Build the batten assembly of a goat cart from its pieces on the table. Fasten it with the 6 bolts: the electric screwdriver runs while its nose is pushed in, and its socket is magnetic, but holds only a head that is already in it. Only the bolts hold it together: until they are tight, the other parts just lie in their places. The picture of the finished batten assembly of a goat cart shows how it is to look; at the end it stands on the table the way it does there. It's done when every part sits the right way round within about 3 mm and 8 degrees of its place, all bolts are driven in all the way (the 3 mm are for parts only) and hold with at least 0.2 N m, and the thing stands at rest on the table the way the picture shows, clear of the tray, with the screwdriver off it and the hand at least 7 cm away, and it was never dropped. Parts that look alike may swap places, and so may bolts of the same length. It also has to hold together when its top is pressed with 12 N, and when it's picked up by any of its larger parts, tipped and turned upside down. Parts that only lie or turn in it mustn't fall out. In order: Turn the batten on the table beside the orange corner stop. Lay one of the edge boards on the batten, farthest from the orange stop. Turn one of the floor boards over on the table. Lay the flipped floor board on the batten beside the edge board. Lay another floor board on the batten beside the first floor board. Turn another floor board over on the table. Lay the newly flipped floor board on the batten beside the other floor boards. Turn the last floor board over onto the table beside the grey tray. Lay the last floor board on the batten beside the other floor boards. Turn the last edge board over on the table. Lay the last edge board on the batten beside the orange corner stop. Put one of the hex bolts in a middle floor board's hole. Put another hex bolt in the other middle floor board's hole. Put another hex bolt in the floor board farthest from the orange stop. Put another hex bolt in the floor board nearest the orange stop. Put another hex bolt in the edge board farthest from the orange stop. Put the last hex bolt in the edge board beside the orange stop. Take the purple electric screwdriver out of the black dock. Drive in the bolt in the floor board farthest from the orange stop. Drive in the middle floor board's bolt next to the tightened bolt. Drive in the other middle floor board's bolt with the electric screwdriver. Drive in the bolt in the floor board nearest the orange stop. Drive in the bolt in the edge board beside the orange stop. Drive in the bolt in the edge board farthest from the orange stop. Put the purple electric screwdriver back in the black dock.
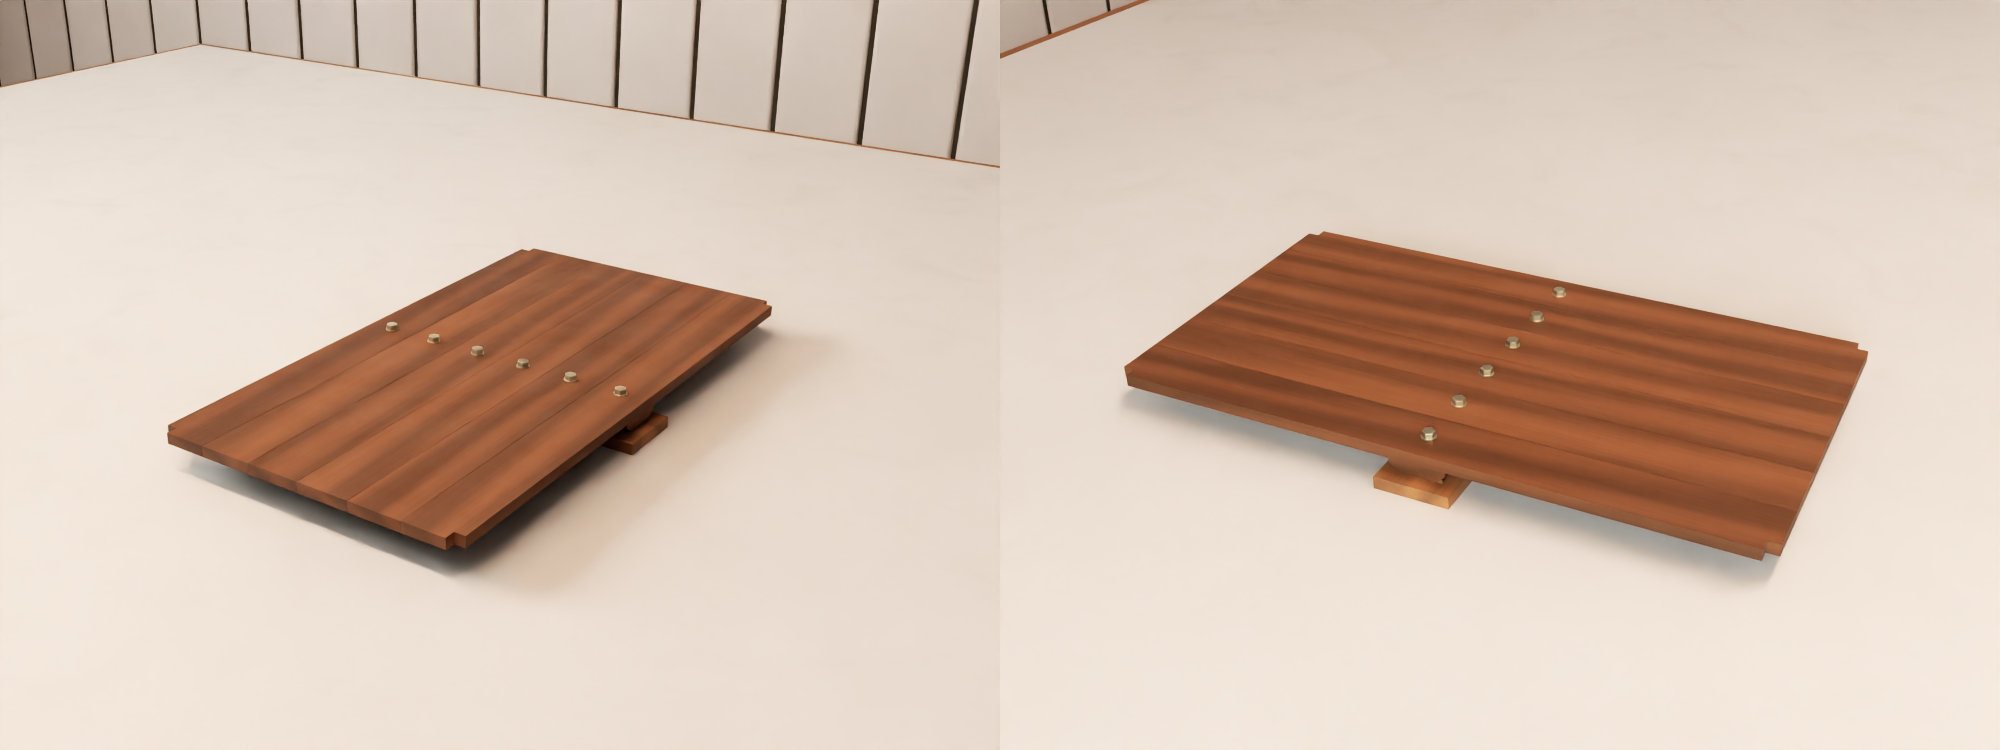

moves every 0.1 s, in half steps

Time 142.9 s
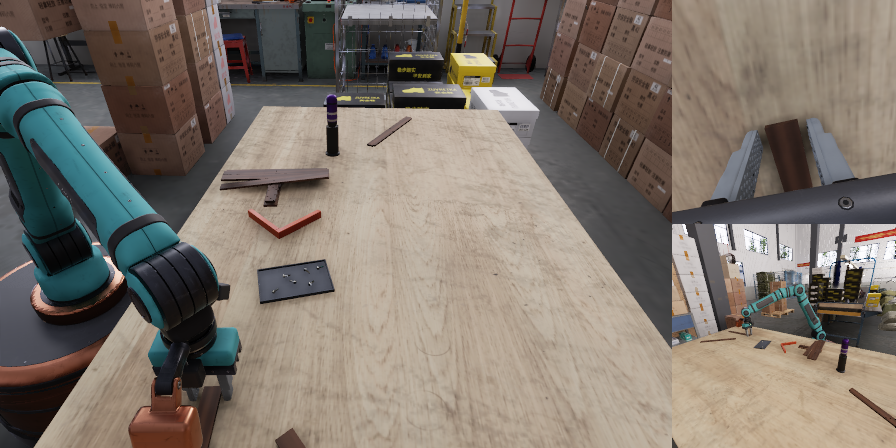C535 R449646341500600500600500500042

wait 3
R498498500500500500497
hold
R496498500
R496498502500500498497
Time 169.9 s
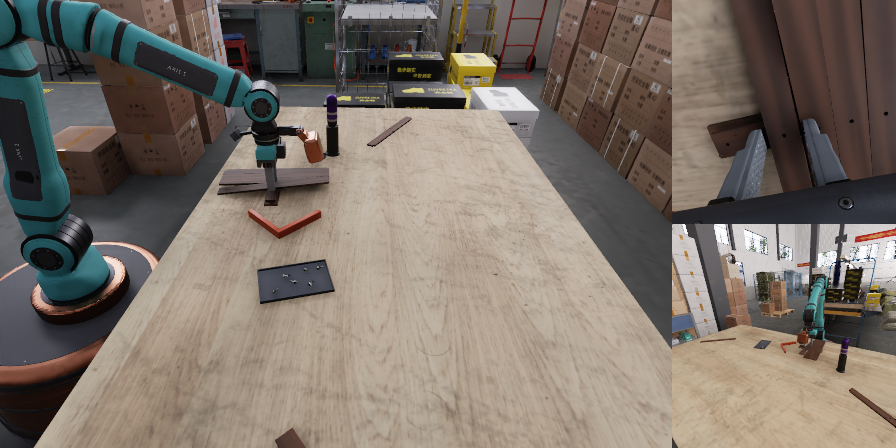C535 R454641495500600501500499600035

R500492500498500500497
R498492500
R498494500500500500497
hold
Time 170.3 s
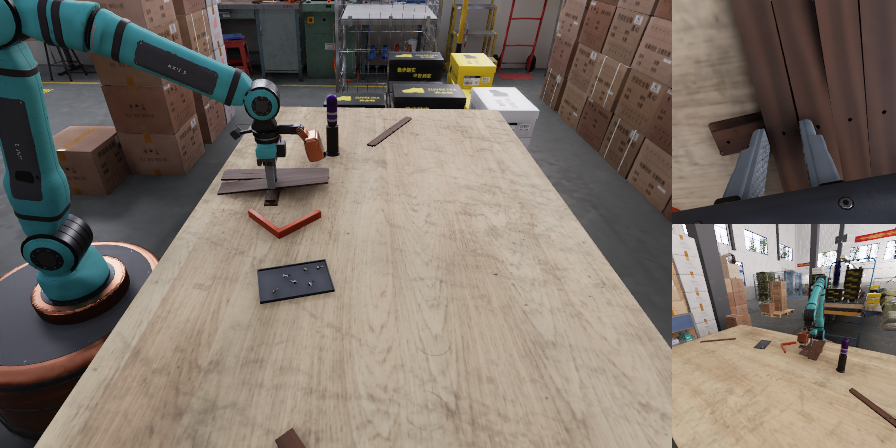C535 R454640495500600500500500600029

R498496500500500500497
hold
R498498500500500500497
hold
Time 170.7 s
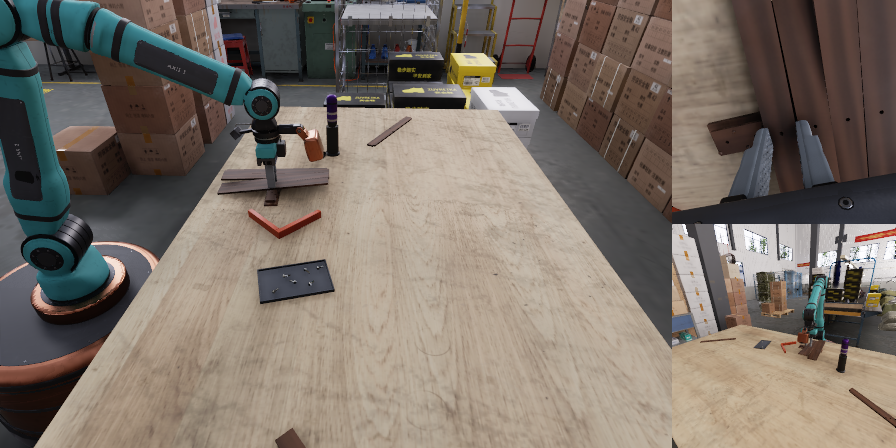C535 R454640495500600500500500600023

R498498500500500500497
hold
R498498500
R500500500
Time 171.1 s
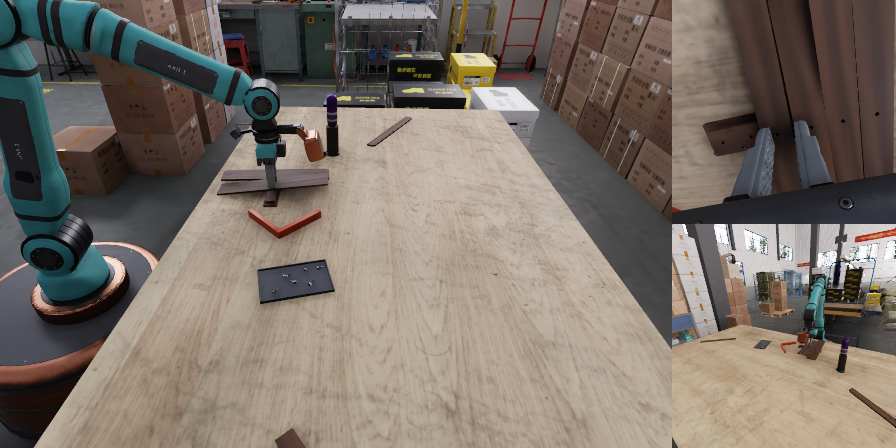C535 R454640495500600500500500600020

R500504500
R500506500
R498506500500500498503
R498506500500500500503
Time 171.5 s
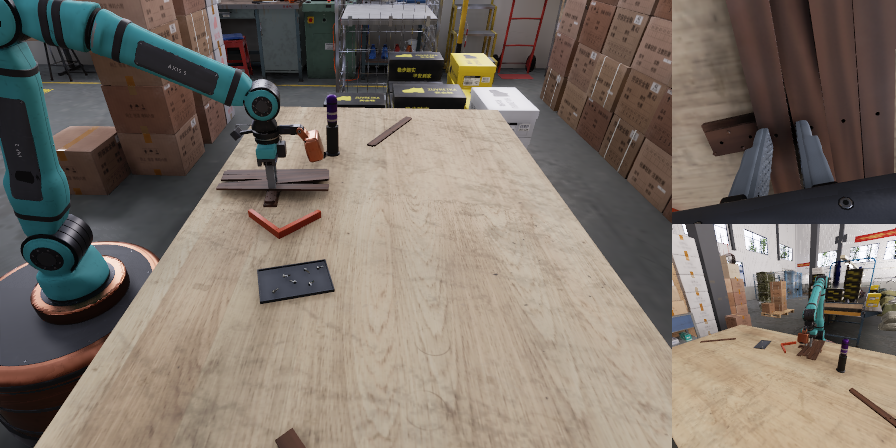C535 R454640495501600500500500600023

R498506498500500500497
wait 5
R498506500500500500503
R498506500500500500503
R498506500500500500503
R498506500500500502503
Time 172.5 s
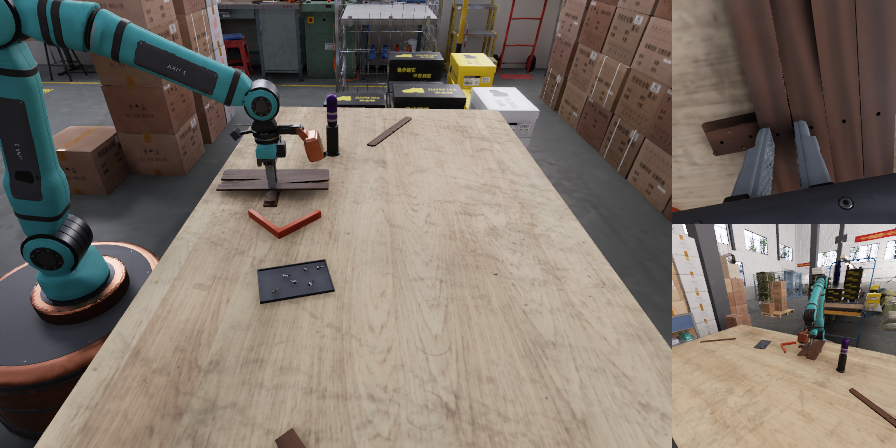C535 R454640495501600500500500600020

R498506500502500502503
R498506500502500500503
R498506498502500500497
R498506498500500500500
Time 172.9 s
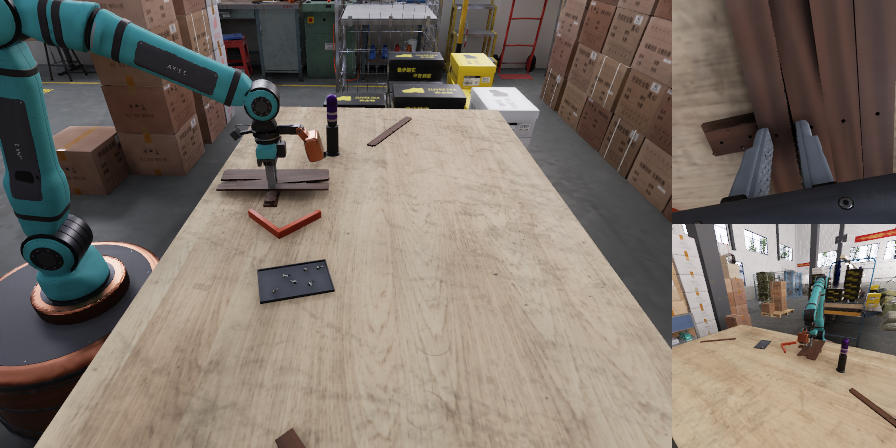C535 R454640495501600500500500600023

hold
hold
hold
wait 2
R498506500500500500503
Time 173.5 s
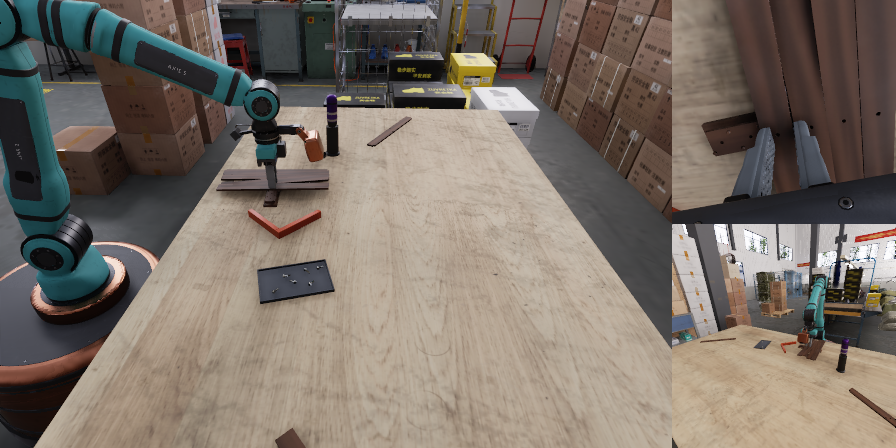C535 R454640495501600500500500600020

R498506504500500500503
R498506506500500500496
R498504508
R498502508
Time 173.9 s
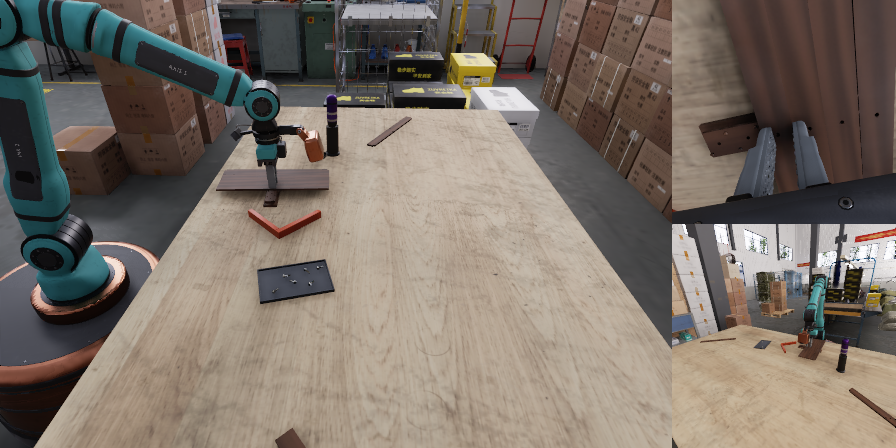C535 R455641495501600500500500600018

hold
hold
hold
hold
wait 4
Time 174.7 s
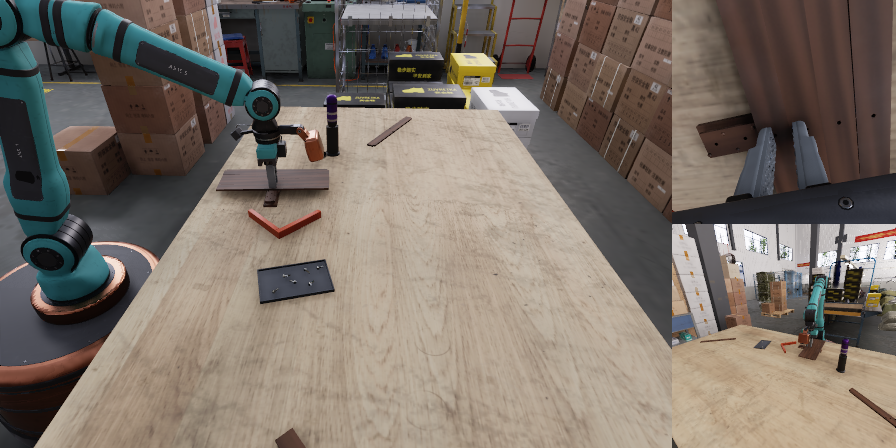C535 R455641496501600500500500600017

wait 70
R498500502
R498492502
R498480502
R498458502
R498438502
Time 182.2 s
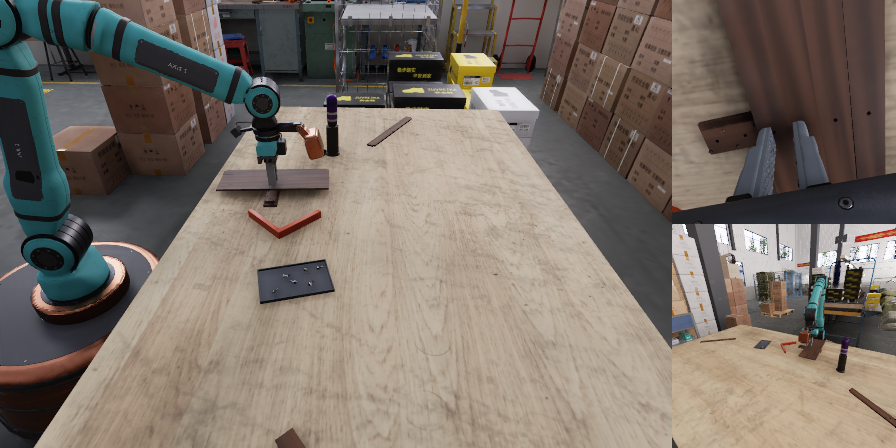C535 R455638496501600500500500600018

R498436502
R498448500
R498470500
hold
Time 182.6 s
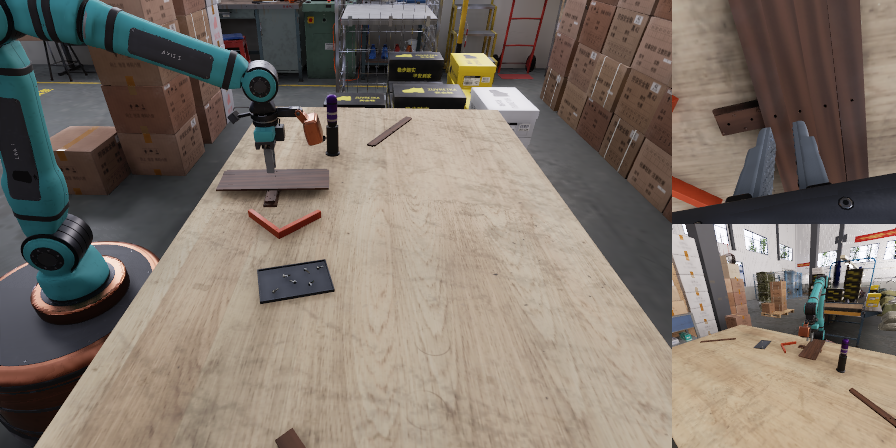C535 R454629496501600500500500600018

hold
hold
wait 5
B503498500
B512491500
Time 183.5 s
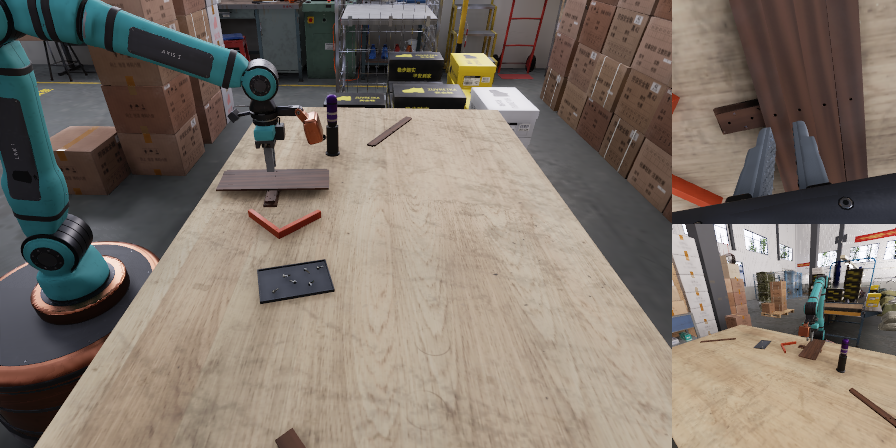C535 R455629496501600500500500600018

R500498498 B524481500
B537472501
B545465501
B549463501
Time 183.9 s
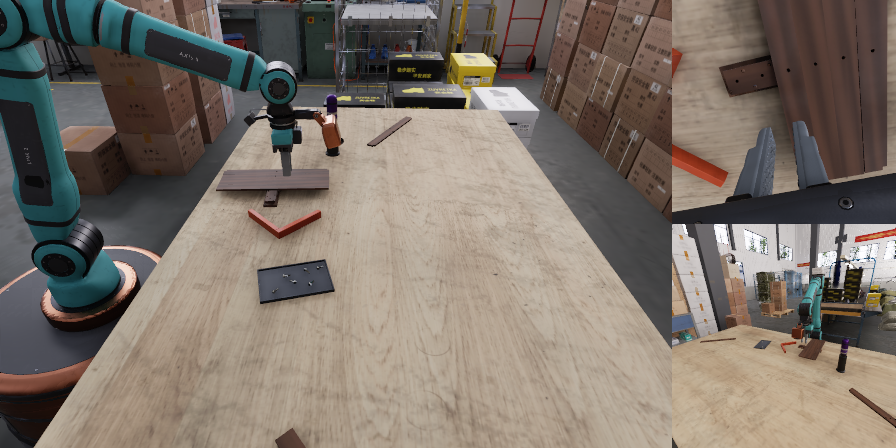C535 R469629489501600500500500600018

B547463501
B542468500
B533474500
B521484500
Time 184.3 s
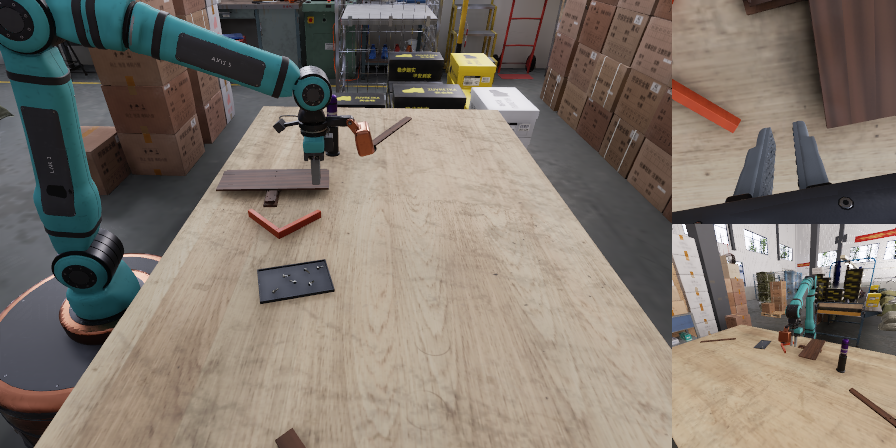C535 R487629478501600500500500600018

R496496502500500500500
hold
hold
hold
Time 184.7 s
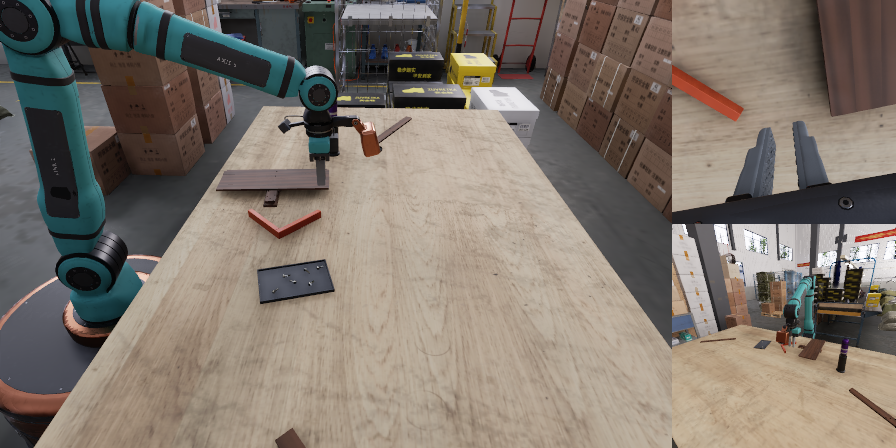C535 R489628477501600500499500600018

hold
hold
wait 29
R498494500
R498482500
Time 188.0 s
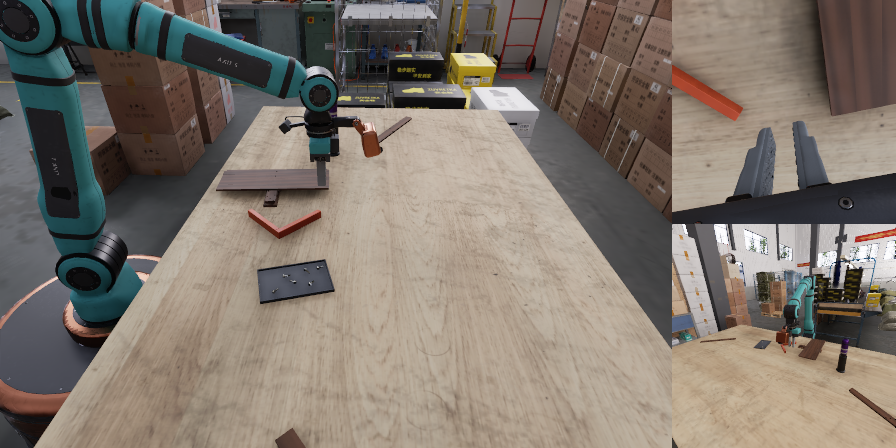C535 R489629477500600500499500600018

R498468494
R496448478500502500500
R492442454500506500500
R490446420500510500500
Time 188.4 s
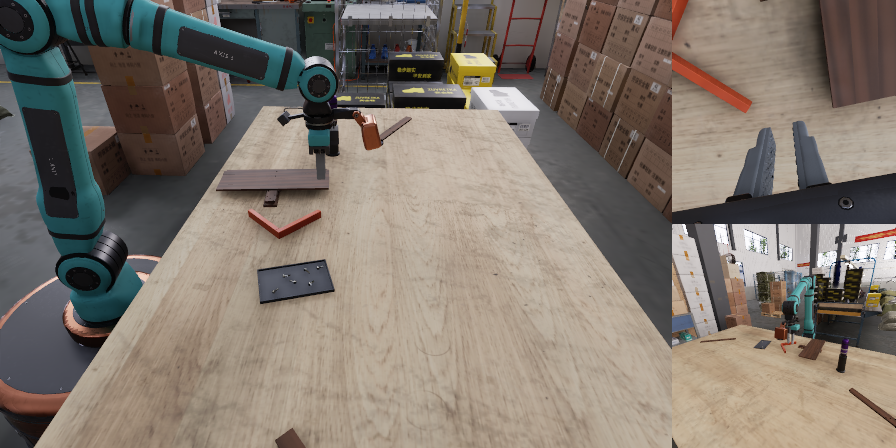C535 R489622473500600500501500600018

R489464394500514500528
R489482376500516500500
R488496372500518500500
R487504371498520500500
